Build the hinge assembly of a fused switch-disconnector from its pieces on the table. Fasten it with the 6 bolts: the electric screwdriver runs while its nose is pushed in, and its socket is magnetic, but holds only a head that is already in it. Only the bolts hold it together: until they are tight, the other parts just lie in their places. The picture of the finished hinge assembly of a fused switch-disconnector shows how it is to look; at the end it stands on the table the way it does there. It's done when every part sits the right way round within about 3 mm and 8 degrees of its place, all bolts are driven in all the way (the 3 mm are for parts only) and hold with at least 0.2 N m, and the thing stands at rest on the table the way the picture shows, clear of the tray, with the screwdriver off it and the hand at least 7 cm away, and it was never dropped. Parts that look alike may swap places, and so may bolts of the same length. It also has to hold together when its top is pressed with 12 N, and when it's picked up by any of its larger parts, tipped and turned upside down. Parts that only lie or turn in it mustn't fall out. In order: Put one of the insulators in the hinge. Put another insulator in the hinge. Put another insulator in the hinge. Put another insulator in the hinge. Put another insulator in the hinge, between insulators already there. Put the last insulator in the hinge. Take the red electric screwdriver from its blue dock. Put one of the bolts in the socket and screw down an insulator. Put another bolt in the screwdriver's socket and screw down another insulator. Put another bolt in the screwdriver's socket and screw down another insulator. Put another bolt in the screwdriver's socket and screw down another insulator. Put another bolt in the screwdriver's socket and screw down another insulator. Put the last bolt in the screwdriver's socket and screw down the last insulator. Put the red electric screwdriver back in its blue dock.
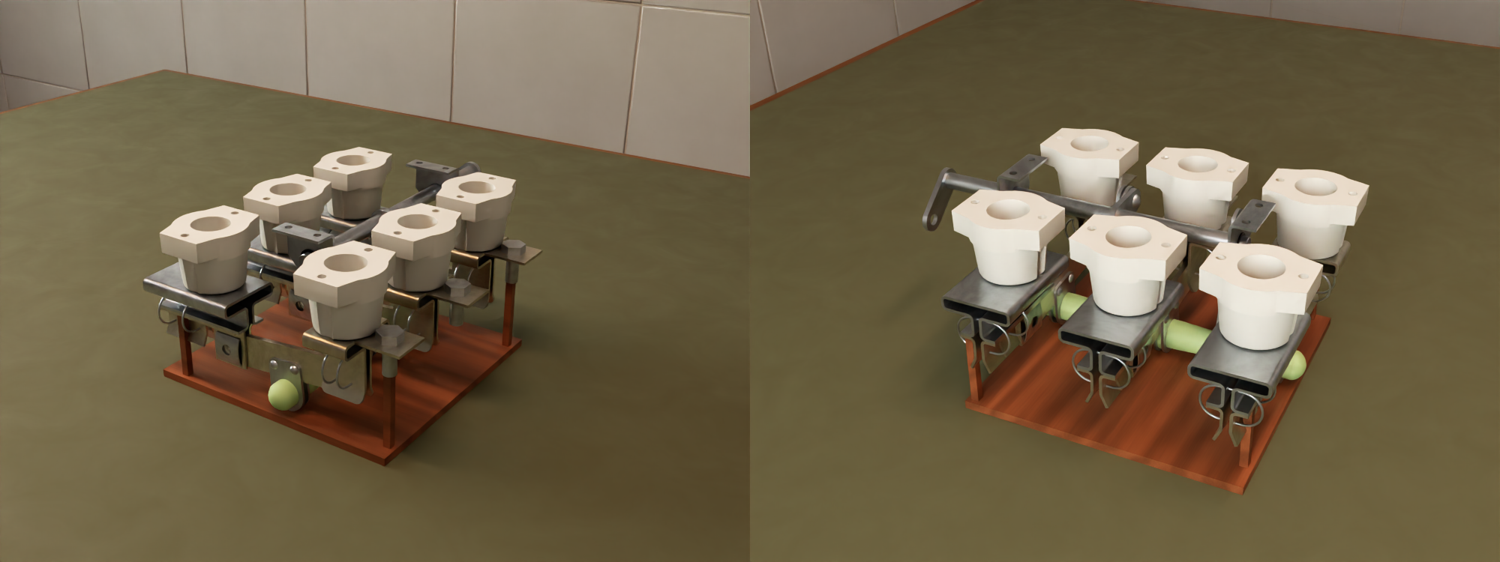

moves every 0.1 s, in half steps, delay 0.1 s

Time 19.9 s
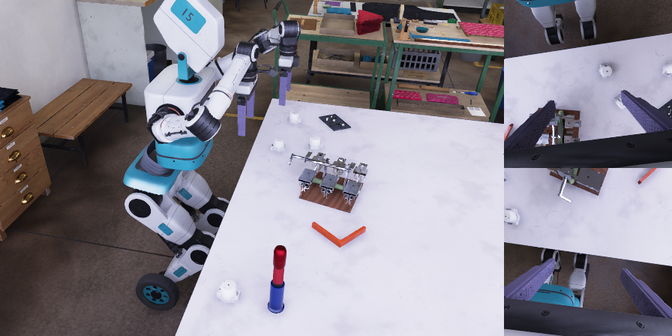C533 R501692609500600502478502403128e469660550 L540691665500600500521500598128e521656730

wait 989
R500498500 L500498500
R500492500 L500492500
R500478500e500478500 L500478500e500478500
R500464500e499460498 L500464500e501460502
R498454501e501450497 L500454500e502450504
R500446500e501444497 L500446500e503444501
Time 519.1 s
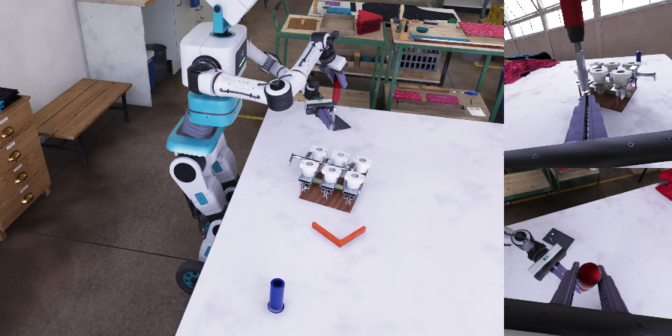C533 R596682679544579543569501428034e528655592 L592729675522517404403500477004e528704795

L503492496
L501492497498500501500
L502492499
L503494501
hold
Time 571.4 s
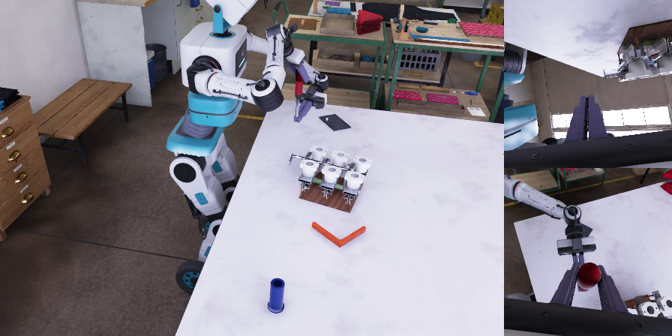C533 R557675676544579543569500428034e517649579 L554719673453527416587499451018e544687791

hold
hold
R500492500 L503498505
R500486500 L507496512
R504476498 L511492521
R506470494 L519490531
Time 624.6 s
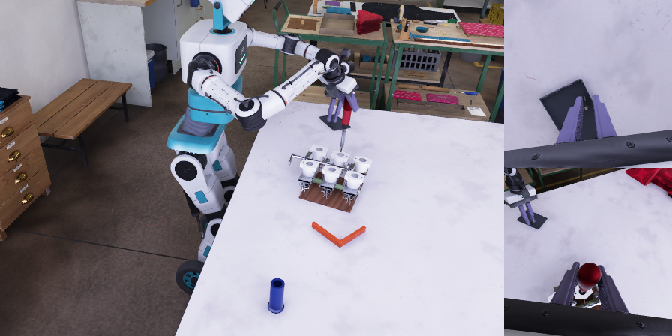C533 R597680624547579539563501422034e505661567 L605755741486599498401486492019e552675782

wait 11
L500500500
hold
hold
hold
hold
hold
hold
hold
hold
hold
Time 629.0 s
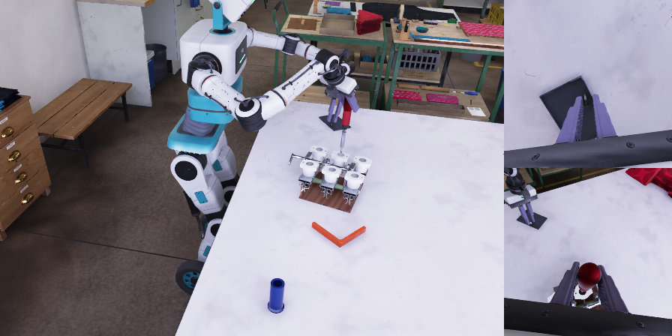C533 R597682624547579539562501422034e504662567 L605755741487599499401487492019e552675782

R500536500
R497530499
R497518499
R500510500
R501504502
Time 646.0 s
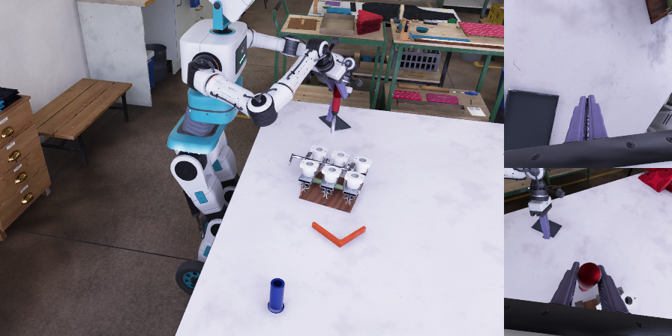C533 R590678655545579541565501424034e517659578 L597745720468588464444452432004e552678779

R477486598502494499500 L482484457493456533500
R480490590500496500500 L479486457495458534500
R483490575500496500500 L482484457496460536500
R487492552 L482484457497462538500
R492496531 L482484457495464539500
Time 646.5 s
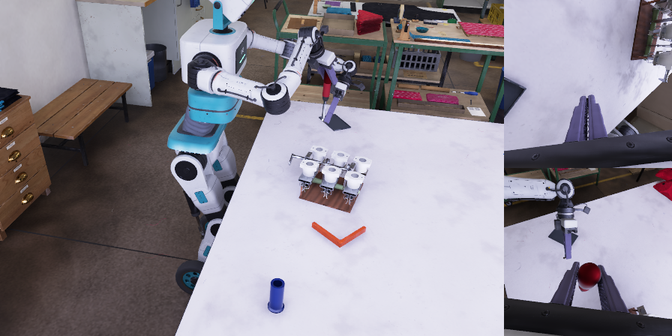C533 R584675678544579542568501427034e526655590 L592740708460574445493438422004e552682777

R497498515 L482482457496464540500
L481482460497466542500
L483482459498470544500
R499498498 L482484457499472546500
L482484457500472547500
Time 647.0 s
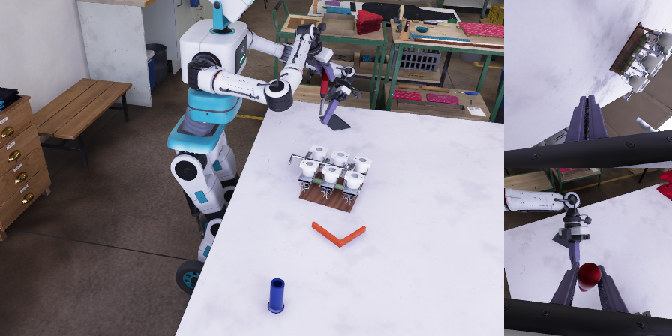C533 R584675681544579543568501427034e527655591 L587735697454555430542444429004e551687775

L483482459500474547500
L482482462501476549500
L484480461501478549500
L484482461501480549500
L485482463500484547500
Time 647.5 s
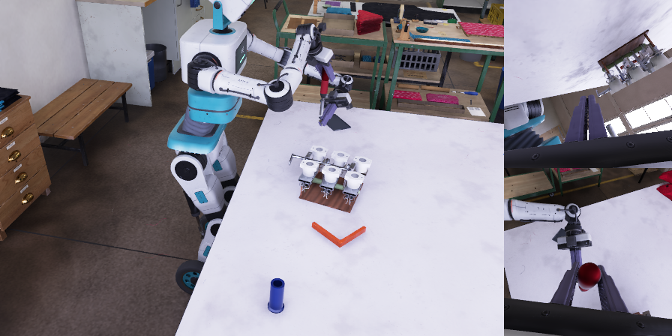C533 R584675681544579543568501427034e527655591 L583730685451533419577473442004e549692772

L486480469500488543500
L490476476500490534500
L494476485500494521500
L496480493500498509500
L498484496
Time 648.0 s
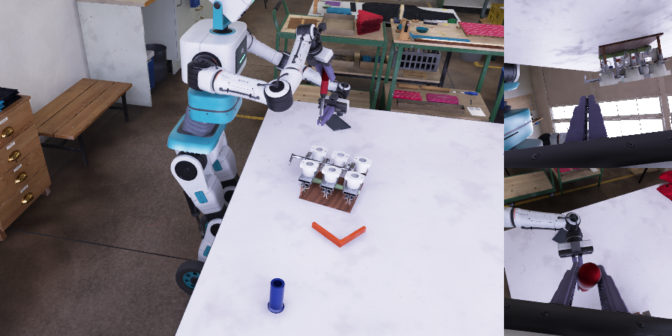C533 R584675681544579543568501427034e527655591 L580725679451518415587499450004e548694771

L500488500
L501492502498500501500
hold
L499502498500500500500
L499502498
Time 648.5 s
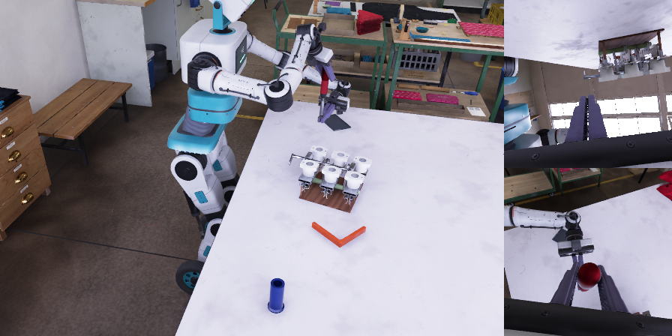C533 R584675681544579543568501427034e527655591 L580722679451517414587499450004e548694771

hold
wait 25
L500498500
L500494500499500503500
L499490498
L499490498499500503500
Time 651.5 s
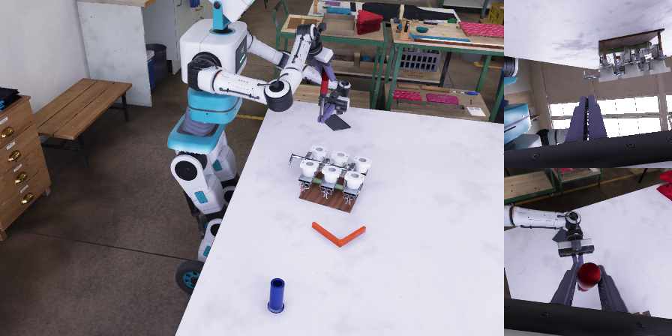C533 R584675681544579543568501427034e527655591 L580722678451516414587500450004e548694771

L499492498
L502494499
L502494499
hold
L498496501
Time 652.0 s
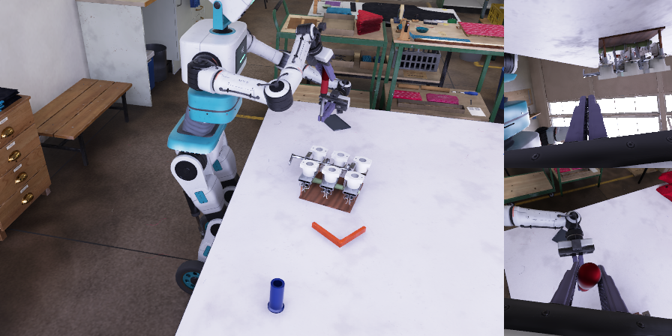C533 R584675681544579543568501427034e527655591 L580720678451516415587501450004e549693771

hold
L497496499
hold
L501496497
L502494499
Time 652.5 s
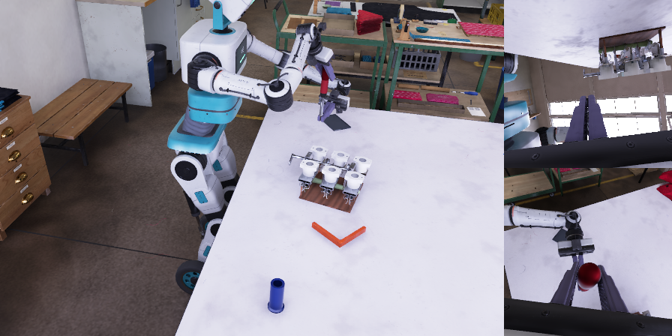C533 R584675681544579543568501427034e527655591 L580720678451516414587501450004e548693771

L500492500
hold
L500490500
hold
L500492500
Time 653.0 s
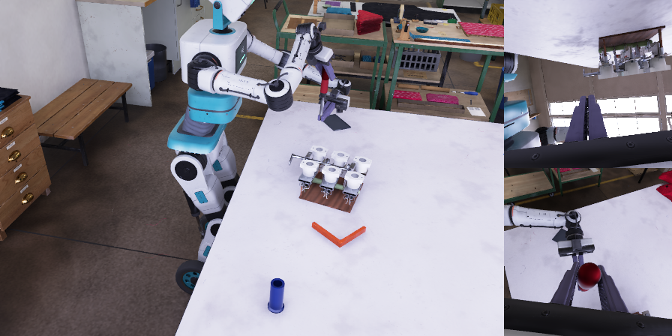C533 R584674681544579543568501427034e527655591 L580719678451517415587501450004e549693772

L500492500
hold
L500500500
L500502500
L500502500
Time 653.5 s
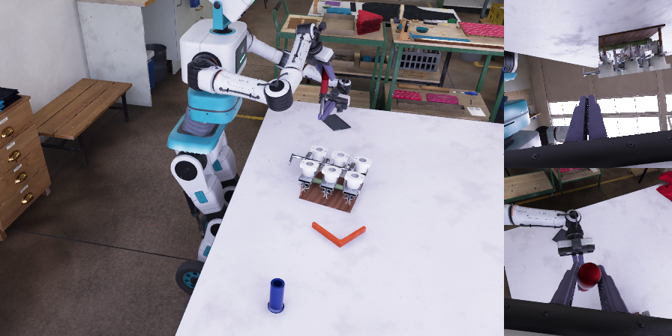C533 R584675681544579543569501427034e527655591 L580719678451516415587500450004e549693772

hold
hold
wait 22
L500498500500500500515
hold
hold
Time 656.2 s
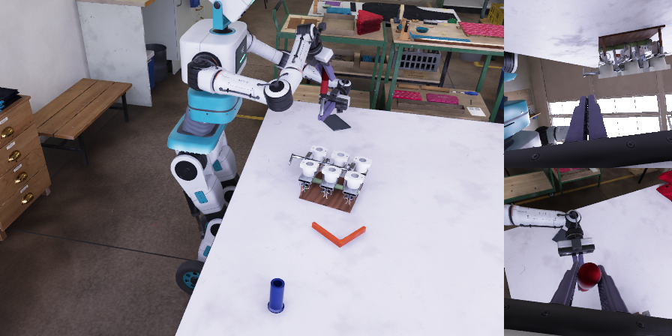C533 R584675681544579543568501427034e527655591 L580720678451517415587500450004e549693772

hold
hold
hold
R500494500 L499502503
R500488500 L504500507
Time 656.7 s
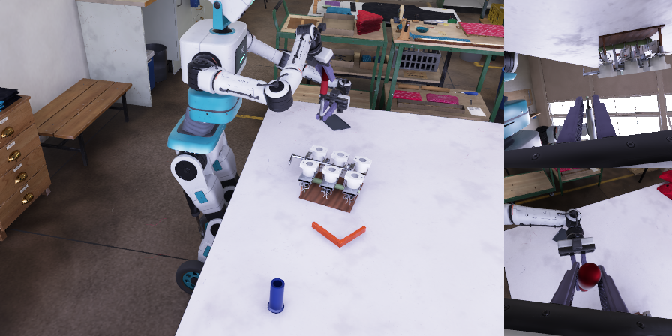C533 R584675681544579543568501427034e527655591 L580719678451516414587500450019e549693772

R499482498 L508498516
R498474496 L516494526
R497472486 L520494533
R497478468500502500500 L519494535
R493492445500504500500e472498460 L516494530
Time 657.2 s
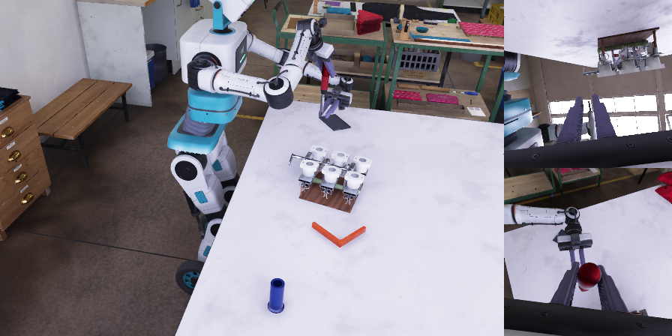C533 R583670678544579542568501427034e526652589 L584718685451516414587500450019e550691772

R489506427500504500500 L513496520e504494500
R488514413500504500500 L506496511
R486518405500504500500
R485528404498504501500 L498504501
R488524405498506501500
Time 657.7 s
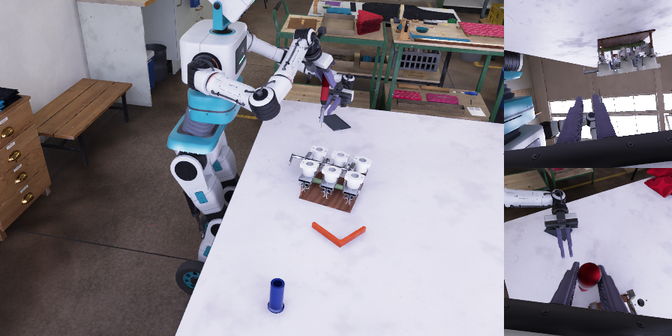C533 R580674654546579541565501424034e512657573 L586717688451516414587501450019e550690772

R488522409500506500500 L500500500
R488520418500504500500
R491516435
R494510458498502501500
R497504477
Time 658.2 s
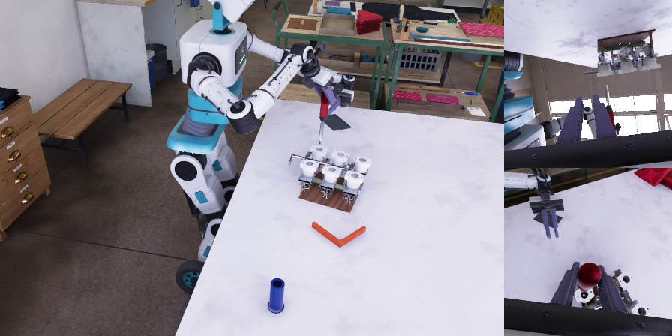C533 R578679635547579539563501422034e497661563 L586717688451516414587500450019e550690772

R497500490500502500500
hold
hold
hold
hold
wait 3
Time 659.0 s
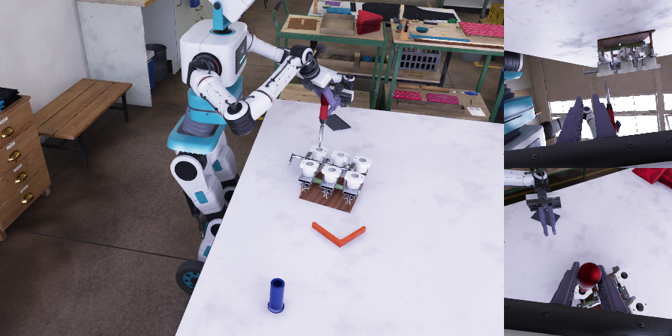C533 R577680634548579539562501421034e496661562 L586717688451516414587500450019e550690772

hold
hold
hold
hold
hold
hold
hold
hold
hold
hold
hold
hold
hold
R500498500
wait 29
R500500500
R500510500
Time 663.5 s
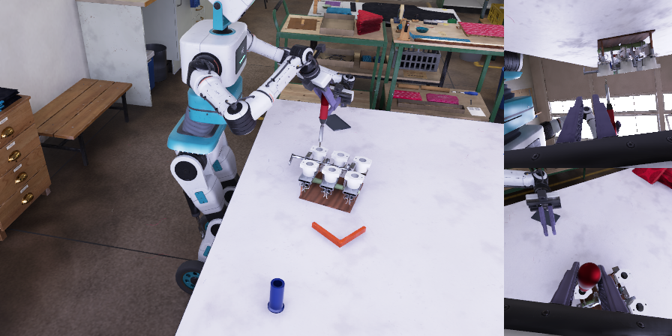C533 R577680634548579539562501421034e496661562 L586717688451516414587500450019e550690772

R499522498
R499534498
R500538500
R500532500
R500520500
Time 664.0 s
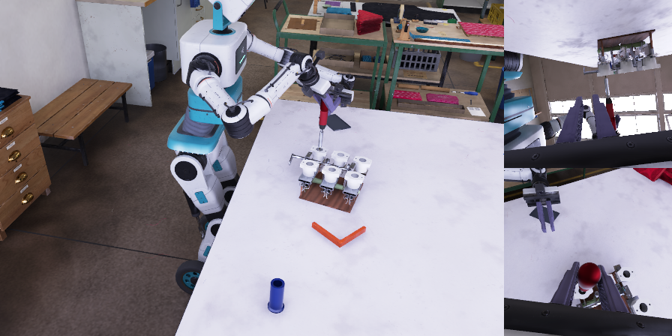C533 R578688633548579539562501421034e494665562 L586717688451516414587501450019e550690772

R499512498
R500506500
R500504500
hold
R498500501
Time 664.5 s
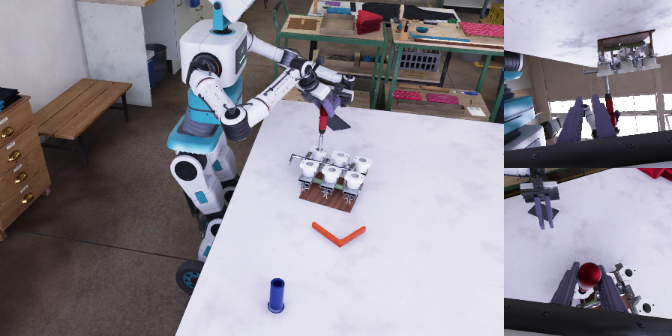C533 R578691633548579539562501421034e493666561 L586717688451516414587500450019e550690772

R496500502
R497500499
R498500496
R501500497
hold
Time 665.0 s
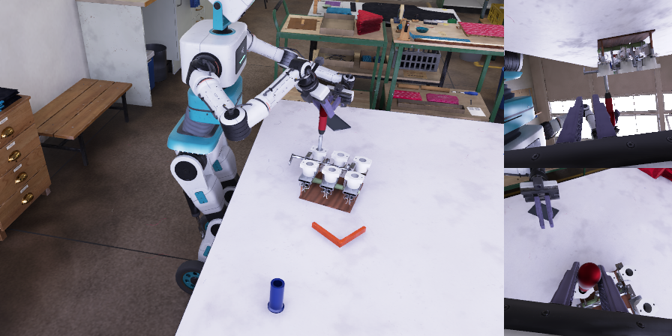C533 R577691633548579539562501421034e493666561 L586717688451516414587500450019e550690772

hold
R498498501
R498500501
R500500500
hold
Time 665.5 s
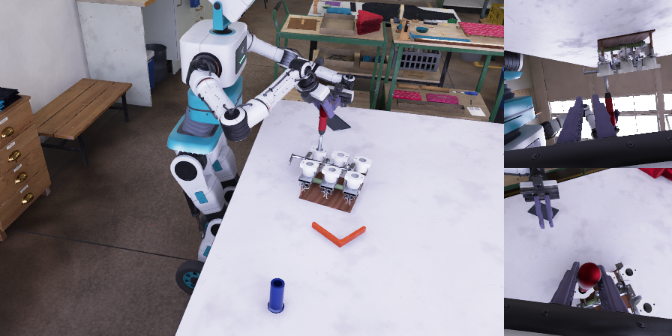C533 R577692633548579539562501421034e493666561 L586717688451516414587500450019e550690772

hold
R500498500
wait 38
R500500500
R500504500
R498510501
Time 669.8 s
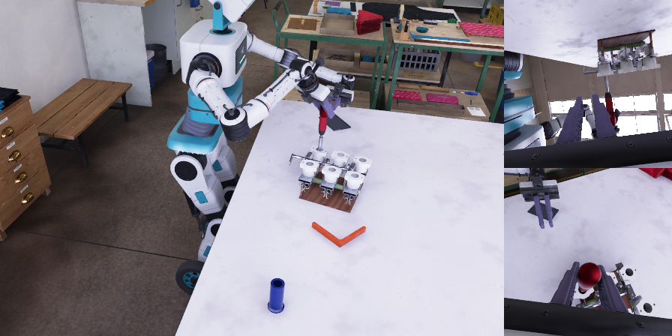C533 R578692633548579539562501421034e493666561 L586717688451516414587500450019e550690772

R498514501
R500514500
R500512500
R500512500
R500512500
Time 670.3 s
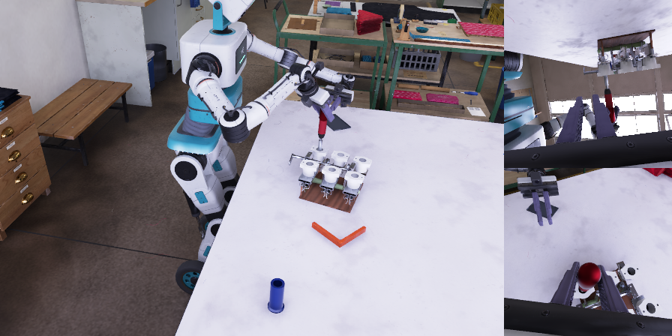C533 R578695633548579539562501421034e492668561 L586717688451516414587500450019e550690772

R500516500
R500516500
hold
R500514500
hold
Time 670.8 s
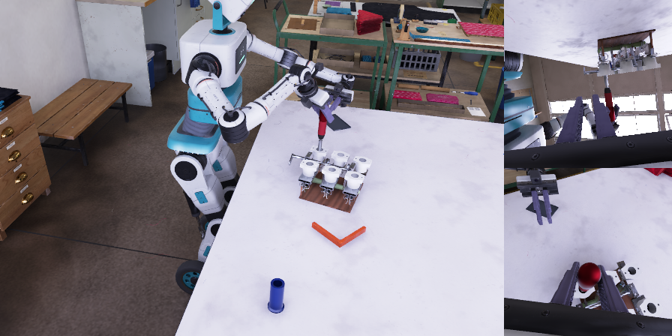C533 R577696633548579539562501421034e492668561 L586717689451516414587500450019e550690772

hold
R500514500
hold
R500514500
R500514500
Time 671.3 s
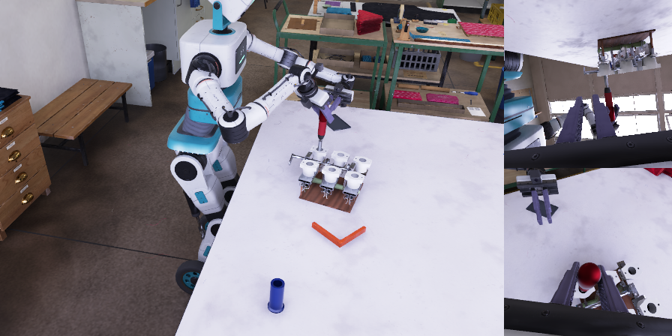C533 R577697633548579539562501421034e492668561 L586717688451516414587500450019e550690772

R500514500
R500514500
R500514500
R500514500
hold
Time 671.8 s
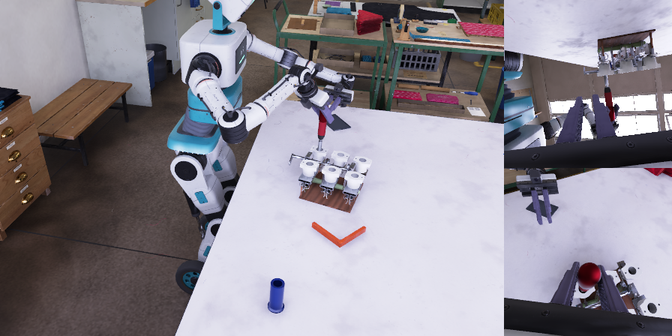C533 R577697633548579539562501421034e492668561 L586717688451516414587500450019e550690772

R500516500
hold
hold
hold
hold
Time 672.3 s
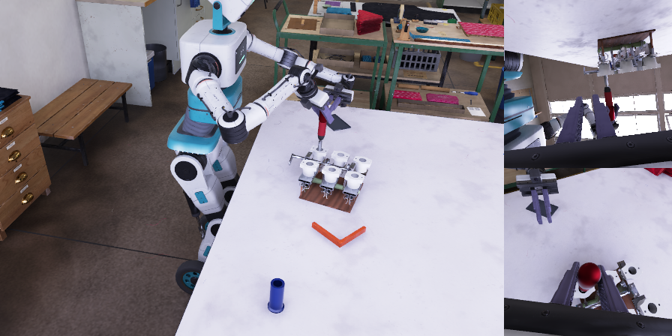C533 R577697633548579539562501421034e491668561 L586717689451516414587500450019e550690772

R500516500
hold
hold
hold
hold
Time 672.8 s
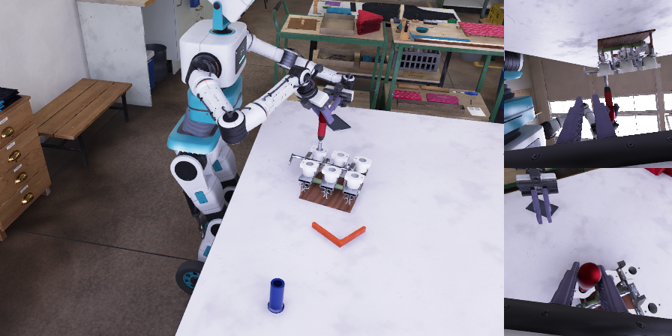C533 R577697633548579539562501421034e491668561 L586717689451516414587500450019e550690772

R500516500
hold
hold
hold
hold
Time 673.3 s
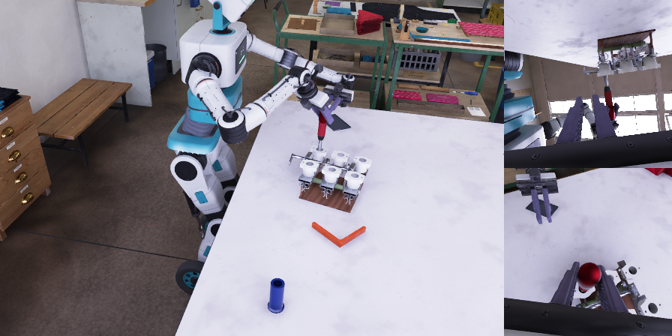C533 R577698633548579539562501421034e491669561 L586717689451516414587500450019e550690772

hold
hold
hold
hold
hold
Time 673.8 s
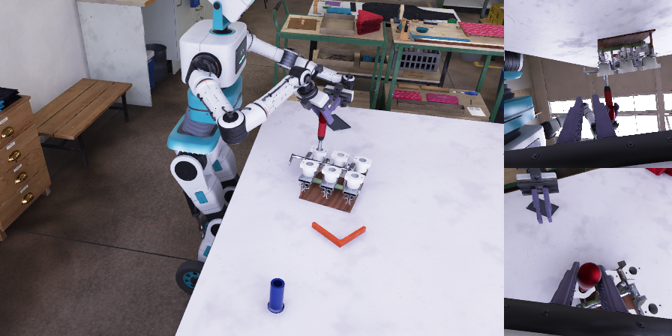C533 R577698633548579539562501422034e491669561 L586717689451516414587500450019e550690772

hold
hold
hold
hold
hold
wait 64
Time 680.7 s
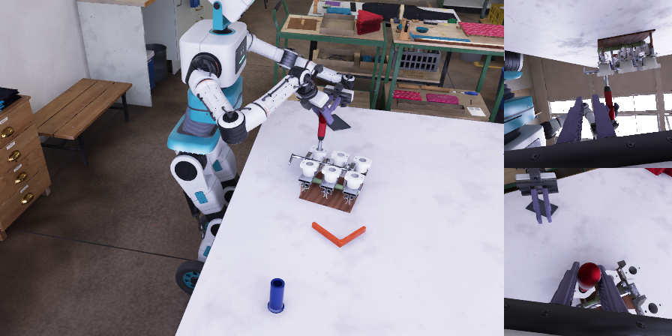C533 R577698633548579539562501421034e491669561 L586717689451516414587500450019e550690772

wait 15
R500508500
R500502500
R500492500
R500478500
R500458500
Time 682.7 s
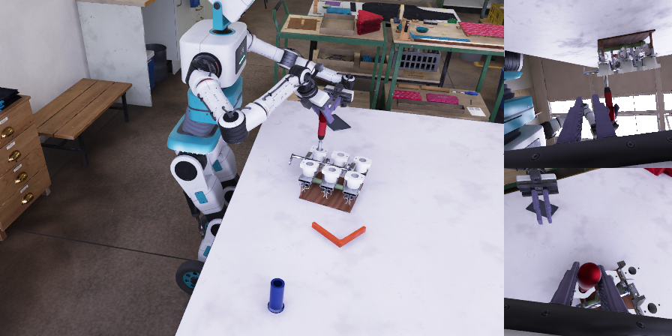C533 R578697633548579539562501421034e492668561 L586718688451516414587501450019e550690772

R499438498
R495444487500504500500e501472497
R492454468500508500500
R484468445500514500500
R479486423500520500500
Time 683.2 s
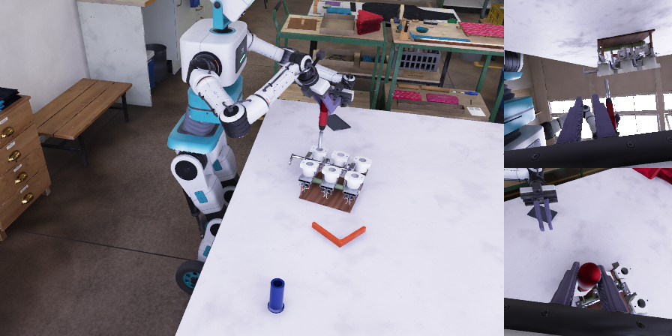C533 R576683628549579537558501419034e490662560 L586717688451516415587500450019e550689772

R474496408500524500500
R472502400500528500500
R470504396500528500500
R470504396500528500500
R470502396498528501500
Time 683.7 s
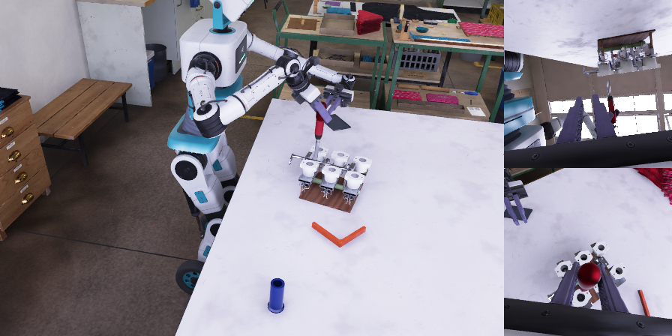C533 R569683602557579524537502407034e467659554 L586717688451516414587501450019e550689772

R470502396498528501500
R472504395500528500500
R471502393500528500500
R467502395498528501500
R466504398498528501500e450486508
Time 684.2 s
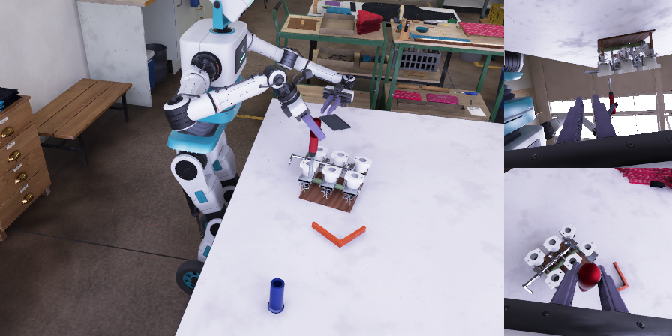C533 R561684573561579508511502401034e448652555 L586717688451516414587501450019e550689772

R468506397500528500500
R470502396500528500500
R468502397498528501500
R468502397498528501500
R468502397500528500500
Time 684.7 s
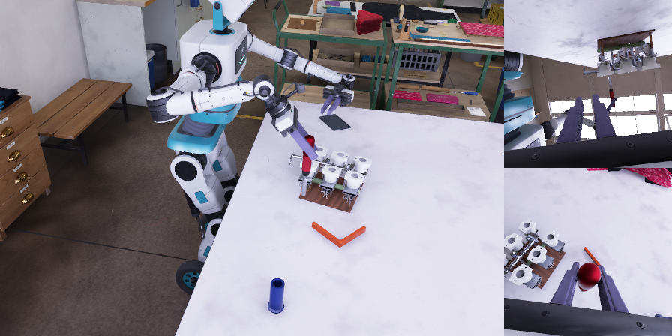C533 R552686545561579492485501401034e438649557 L586717688451516414587500450019e550690772

R468502397500528500500
R468502397498528501500
R466502398498528501500e500504500
R466502398500528500500
R468502397500528500500
